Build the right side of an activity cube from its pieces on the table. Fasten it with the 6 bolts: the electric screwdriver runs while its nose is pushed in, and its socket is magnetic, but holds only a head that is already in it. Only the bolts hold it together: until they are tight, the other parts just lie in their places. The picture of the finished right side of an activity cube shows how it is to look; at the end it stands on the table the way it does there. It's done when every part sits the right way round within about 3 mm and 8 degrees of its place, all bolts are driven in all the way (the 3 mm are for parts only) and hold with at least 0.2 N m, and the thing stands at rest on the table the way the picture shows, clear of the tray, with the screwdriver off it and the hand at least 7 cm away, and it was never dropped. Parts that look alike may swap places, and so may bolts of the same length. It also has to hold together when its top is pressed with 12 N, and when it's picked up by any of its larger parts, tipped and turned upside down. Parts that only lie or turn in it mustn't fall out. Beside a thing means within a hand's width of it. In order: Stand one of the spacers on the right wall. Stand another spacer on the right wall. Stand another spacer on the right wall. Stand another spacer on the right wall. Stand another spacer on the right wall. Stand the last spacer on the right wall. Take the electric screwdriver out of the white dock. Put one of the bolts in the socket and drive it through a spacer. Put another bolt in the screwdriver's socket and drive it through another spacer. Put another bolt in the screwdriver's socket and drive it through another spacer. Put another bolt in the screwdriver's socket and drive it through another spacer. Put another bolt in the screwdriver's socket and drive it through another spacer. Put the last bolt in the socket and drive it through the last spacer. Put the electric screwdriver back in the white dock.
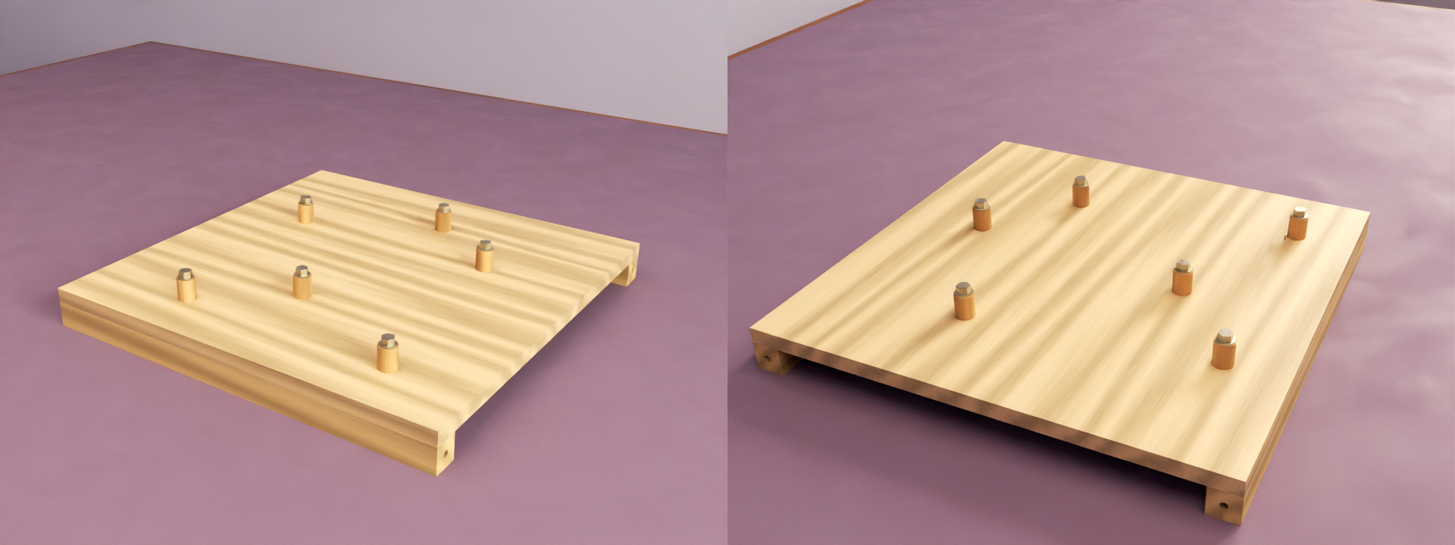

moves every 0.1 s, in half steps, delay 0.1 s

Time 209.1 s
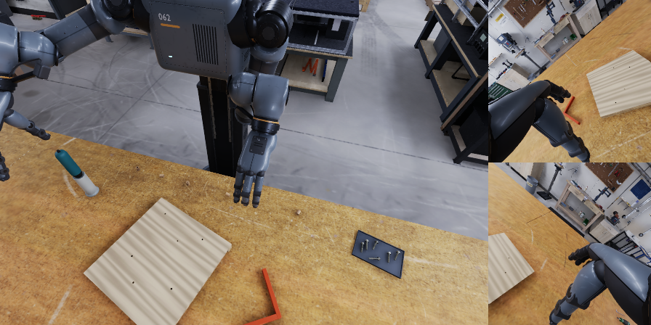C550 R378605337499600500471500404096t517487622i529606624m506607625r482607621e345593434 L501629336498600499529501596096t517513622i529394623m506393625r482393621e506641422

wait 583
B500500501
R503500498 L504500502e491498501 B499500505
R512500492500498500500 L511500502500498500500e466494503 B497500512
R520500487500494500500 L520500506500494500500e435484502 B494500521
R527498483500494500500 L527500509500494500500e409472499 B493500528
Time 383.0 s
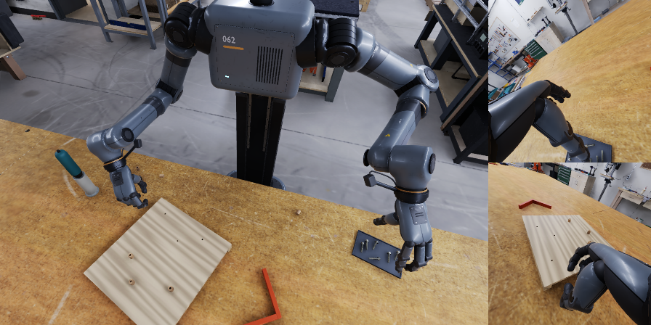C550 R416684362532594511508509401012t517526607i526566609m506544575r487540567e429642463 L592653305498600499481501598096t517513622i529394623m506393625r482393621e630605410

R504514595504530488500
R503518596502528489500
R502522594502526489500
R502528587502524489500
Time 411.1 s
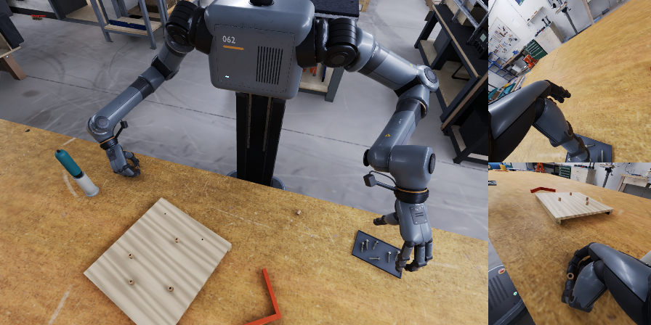C550 R393701401542589518515512402003t518531607i525558608m506543573r487540565e421630480 L592653305498600499481501598096t517513622i529394623m506393625r482393621e630605410

Rt501506498i500495498
Rm500500497r500500497
Rt501505499i500495498m500500497r500500497
Rm500500497
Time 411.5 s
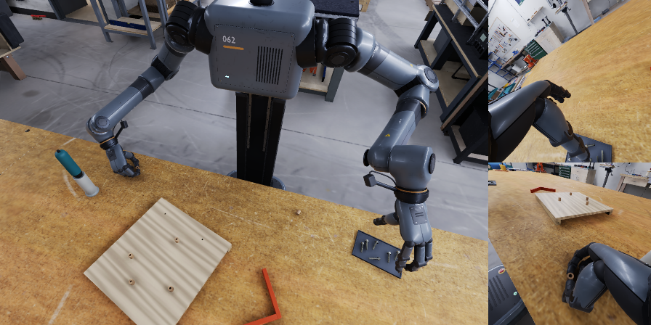C550 R393701401542589518515512402001t517533606i525557608m506544571r487541562e421630480 L592653305498600499481501598096t517513622i529394623m506393625r482393621e630605410

Rm500500497r500500497
Rt501505499m500500497
Rm500500497r500501497
R501498502498500501500t501506498i500494498m500500497
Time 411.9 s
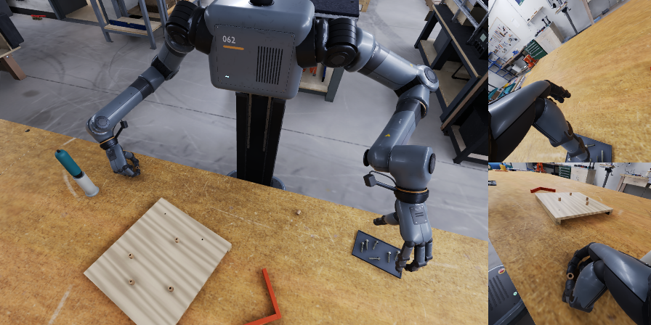C550 R393701401542589517515512402001t517533607i525557608m506544567r487541559e421630480 L592653305498600499481501598096t517513622i529394623m506393625r482393621e630605410

R501494502497500507500m500501498
R503490501494500513500m500501498r500501499
R502490499490500521500t501505498
R503492501489500526500r500501499e537500528
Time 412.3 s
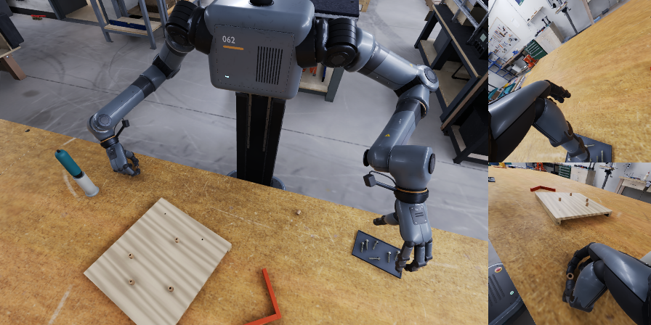C550 R393700401536592514514510402001t517534607i525557609m506545564r487542557e424629484 L592653305498600499481501598096t517513622i529394623m506393625r482393621e630605410

R503494501487500532500
R500494500486500533500
R500494500486500533500
R503496501486500533500
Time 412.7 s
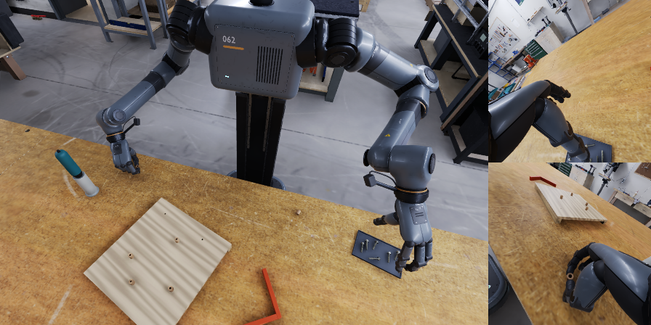C550 R392699401513599505513503401000t516534607i525557609m506545563r486543556e433628490 L592653305498600499481501598096t517513622i529394623m506393625r482393621e630605410

R503498501486500533500
R503498501486500533500
R503498501487500532500
R501498502487500532500i500494496
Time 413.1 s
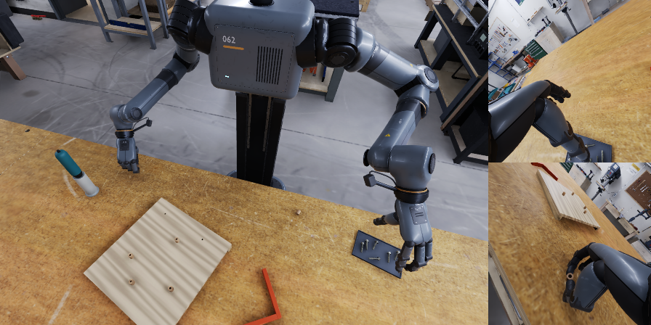C550 R392698401488599495512496401000t516534607i525557609m506545563r486543556e444628495 L592653305498600499481501598096t517513622i529394623m506393625r482393621e630605410

R501500502486500533500t502505498
R503500501486500533500
R504502502486500533500i500495497
R502502503486500533500
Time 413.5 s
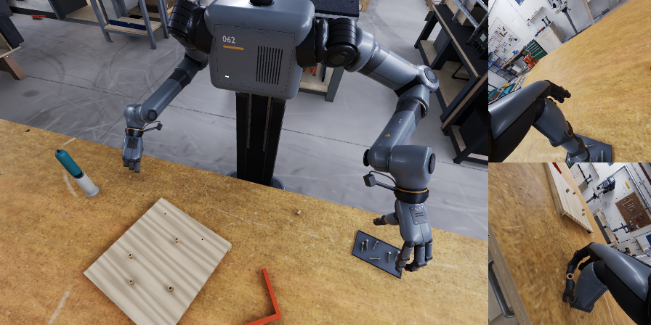C550 R391698400464592485514489402001t517533607i525556608m506545563r486543556e456627497 L592653305498600499481501598096t517513622i529394623m506393625r482393621e630605410

R503504501486500533500e538492507
R503504501487500532500
R504502502486500533500
R504504502487500532500
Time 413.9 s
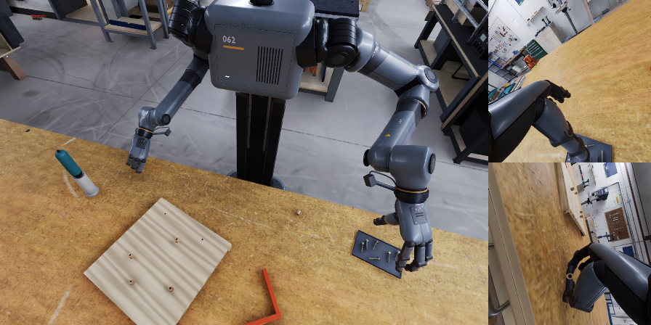C550 R390698400443579476518483403001t517533607i525556608m506545563r486543556e464626498 L592653305498600499481501598096t517513622i529394623m506393625r482393621e630605410

R503504501488500529500
R503506501490500525500
R501510502492500517500
R501510502495500510500t501503499i500497499
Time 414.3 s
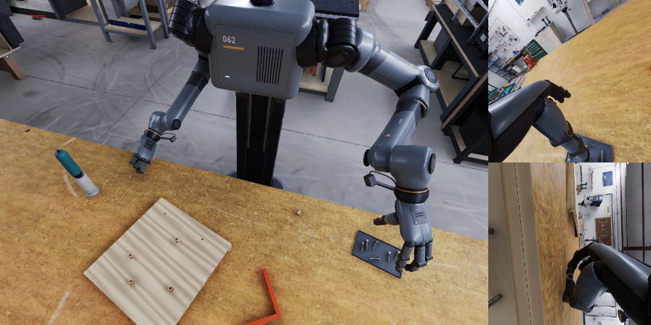C550 R390698400428563470521479405001t517533607i525556608m506545563r486543556e466626498 L592653305498600499481501598096t517513622i529394623m506393625r482393621e630605410

Rt500501500i500499500
Rt500499500i500501500
Rt500498500i500502500
Ri500502499
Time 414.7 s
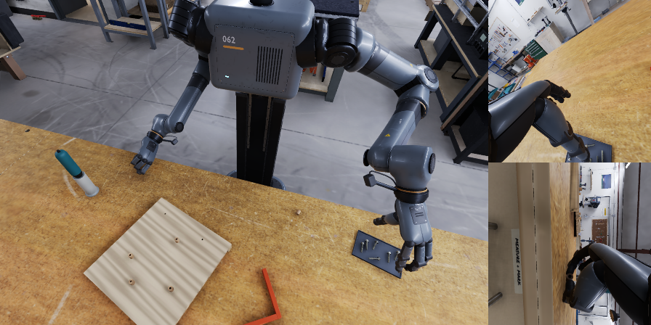C550 R390699401427560469522478405002t516532607i525558609m506545563r486543556e466626497 L592653305498600499481501598096t517513622i529394623m506393625r482393621e630605410

Rt500499500
hold
Rt501500500i500502500m500499505r500499504
Rt501497500i501506501m500498507r500497506
